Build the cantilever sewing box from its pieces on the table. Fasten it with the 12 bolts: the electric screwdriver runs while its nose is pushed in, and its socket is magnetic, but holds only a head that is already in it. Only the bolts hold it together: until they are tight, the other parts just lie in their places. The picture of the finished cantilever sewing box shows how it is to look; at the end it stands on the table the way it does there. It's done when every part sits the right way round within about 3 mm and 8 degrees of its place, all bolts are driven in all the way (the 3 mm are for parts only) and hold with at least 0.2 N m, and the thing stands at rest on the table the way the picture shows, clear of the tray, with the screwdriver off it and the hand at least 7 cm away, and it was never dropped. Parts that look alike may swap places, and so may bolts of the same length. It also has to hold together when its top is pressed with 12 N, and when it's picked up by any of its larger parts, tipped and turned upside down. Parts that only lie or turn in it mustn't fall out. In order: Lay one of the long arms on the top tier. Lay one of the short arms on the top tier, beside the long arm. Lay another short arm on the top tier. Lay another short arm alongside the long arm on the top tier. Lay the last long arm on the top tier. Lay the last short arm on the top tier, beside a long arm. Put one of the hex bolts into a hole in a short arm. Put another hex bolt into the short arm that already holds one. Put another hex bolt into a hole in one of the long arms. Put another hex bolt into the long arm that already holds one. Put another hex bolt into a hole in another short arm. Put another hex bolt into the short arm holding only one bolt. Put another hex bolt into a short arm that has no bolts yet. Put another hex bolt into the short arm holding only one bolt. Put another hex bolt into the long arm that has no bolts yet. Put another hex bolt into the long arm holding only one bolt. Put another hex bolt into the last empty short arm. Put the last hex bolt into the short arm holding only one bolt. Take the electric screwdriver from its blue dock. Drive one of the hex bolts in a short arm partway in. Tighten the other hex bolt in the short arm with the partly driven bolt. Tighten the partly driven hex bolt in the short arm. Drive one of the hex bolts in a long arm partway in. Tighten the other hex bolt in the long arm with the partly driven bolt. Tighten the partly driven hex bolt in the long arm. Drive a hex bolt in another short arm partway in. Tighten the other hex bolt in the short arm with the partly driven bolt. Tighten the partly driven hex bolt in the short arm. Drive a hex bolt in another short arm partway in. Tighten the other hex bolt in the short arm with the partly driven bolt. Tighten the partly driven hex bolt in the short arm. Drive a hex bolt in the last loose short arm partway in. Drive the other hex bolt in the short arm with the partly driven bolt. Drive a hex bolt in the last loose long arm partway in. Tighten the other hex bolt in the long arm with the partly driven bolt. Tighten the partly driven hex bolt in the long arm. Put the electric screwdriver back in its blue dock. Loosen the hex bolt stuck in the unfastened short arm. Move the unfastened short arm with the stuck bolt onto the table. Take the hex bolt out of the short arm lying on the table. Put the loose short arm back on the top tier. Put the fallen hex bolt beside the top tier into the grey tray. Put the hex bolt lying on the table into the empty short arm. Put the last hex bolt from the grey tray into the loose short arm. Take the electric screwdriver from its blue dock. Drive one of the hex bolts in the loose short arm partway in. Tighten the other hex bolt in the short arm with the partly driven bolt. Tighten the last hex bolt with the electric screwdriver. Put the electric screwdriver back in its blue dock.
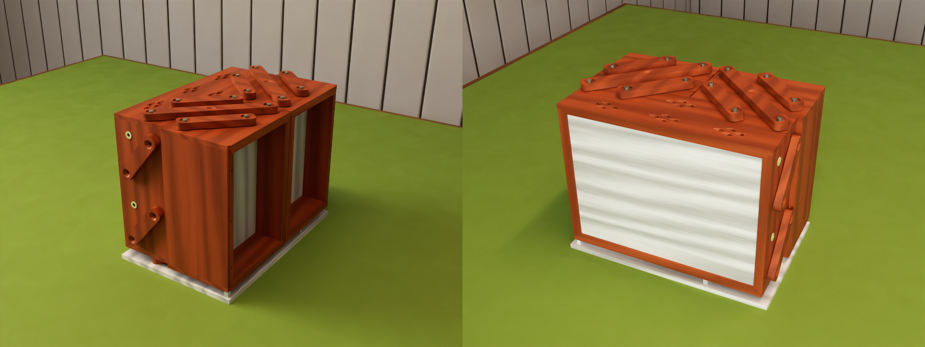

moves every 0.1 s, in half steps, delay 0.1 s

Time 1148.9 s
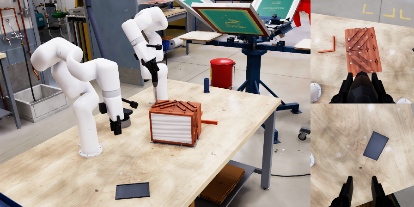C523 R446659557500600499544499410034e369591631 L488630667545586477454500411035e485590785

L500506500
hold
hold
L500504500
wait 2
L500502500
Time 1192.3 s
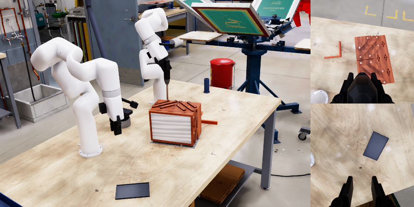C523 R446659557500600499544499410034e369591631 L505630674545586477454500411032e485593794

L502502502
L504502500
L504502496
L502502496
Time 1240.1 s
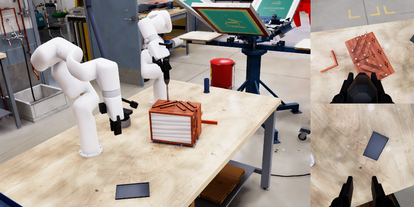C523 R446659557500600499544499410034e369591631 L504630675538585463429501429032e492597803

hold
L502502500
hold
hold
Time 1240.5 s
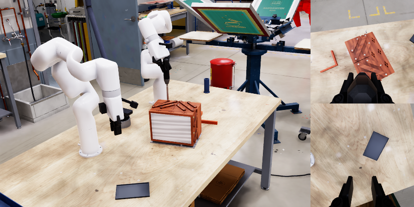C523 R446659557500600499544499410034e369591631 L504630675538584462429500429032e492597803

hold
hold
hold
hold
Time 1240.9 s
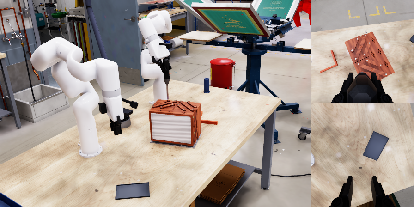C523 R446659557500600499544499410034e369591631 L504630675538585462429500429032e492597803

hold
hold
hold
L502500500
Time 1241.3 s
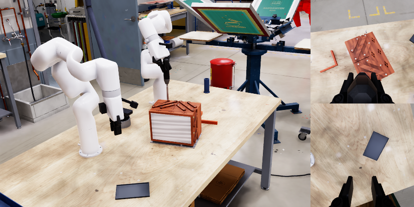C523 R446659557500600499544499410034e369591631 L504630675538585462429500429032e492597803

L504500500
hold
L502502496
L498502496
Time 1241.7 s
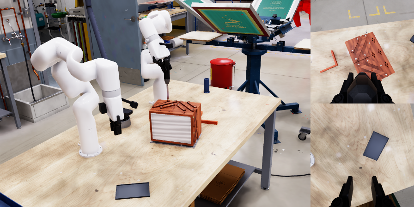C523 R446659557500600499544499410034e369591631 L504630675538585462429500429032e492597803

L496500496
L494500499
L496502500
L496502504
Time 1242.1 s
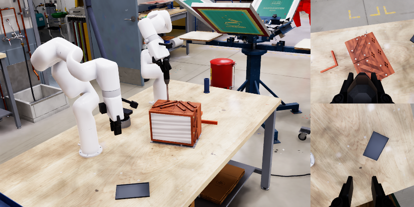C523 R446659557500600499544499410034e369591631 L504630674538584463429501429032e492597802

L499500506
L500500504
L504500502
L506502499
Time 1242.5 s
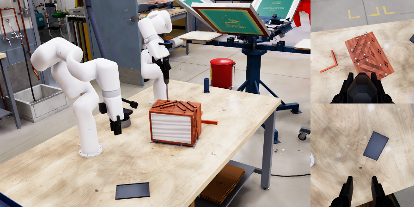C523 R446659557500600499544499410034e369591631 L503630675538584462429500429032e492597803

hold
L502500496
hold
hold
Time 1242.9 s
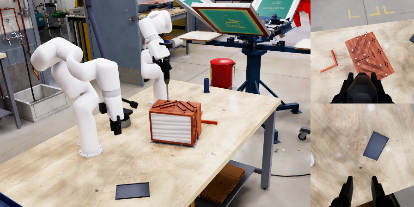C523 R446659557500600499544499410034e369591631 L504630675538585463429500429032e492597803

L498502500
hold
hold
hold
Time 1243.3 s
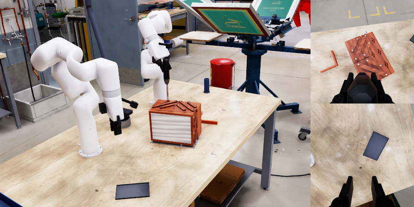C523 R446659557500600499544499410034e369591631 L504630675538584462429501429032e492597803

hold
hold
hold
hold
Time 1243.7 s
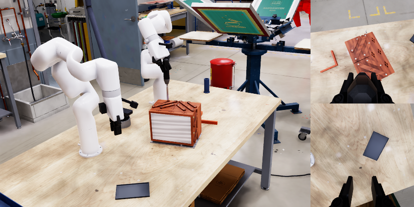C523 R446659557500600499544499410034e369591631 L504630675538584462429501429032e492597803

hold
L500500500
hold
hold
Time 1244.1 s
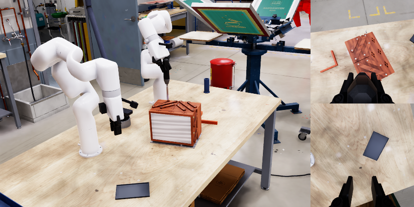C523 R446659557500600499544499410034e369591631 L504630675538584462429500429032e492597803

hold
hold
hold
hold
